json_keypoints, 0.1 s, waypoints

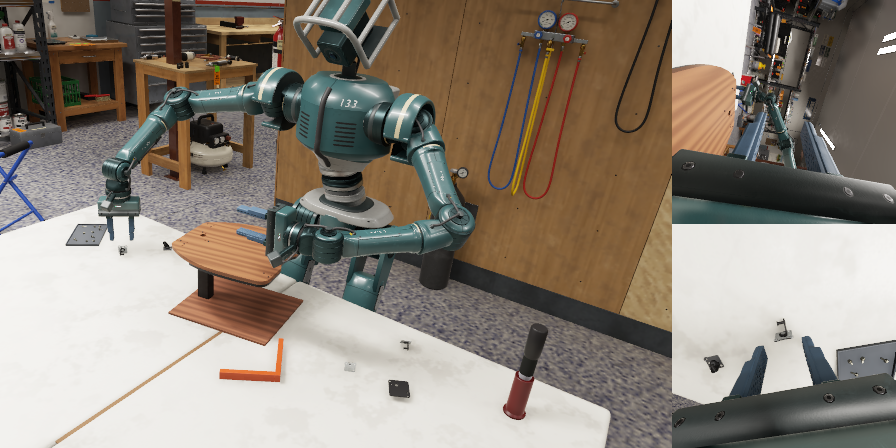R 408 -504 58, 0 0 -100, 69 -72 0, 44. L 499 36 309, 11 -99 0, 0 0 100, 44. Base. Camera 1336 731 808, -80 -44 -41, -52 85 10
{"right": {"points": [407.9, -504.4, 177.5, 385.7, -481.3, 57.6, 429.9, -527.7, 57.5]}, "left": {"points": [486.4, 155.3, 309.0, 499.4, 36.0, 340.8, 499.3, 36.0, 277.0]}, "base": [0.0, 0.0, 0.000]}

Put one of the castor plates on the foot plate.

{"right": {"points": [407.3, -504.9, 169.9, 384.9, -481.7, 50.0, 429.5, -527.7, 49.8]}, "left": {"points": [487.5, 155.5, 309.1, 499.7, 36.1, 341.0, 499.4, 36.0, 277.2]}, "base": [0.4, -0.2, 0.000]}
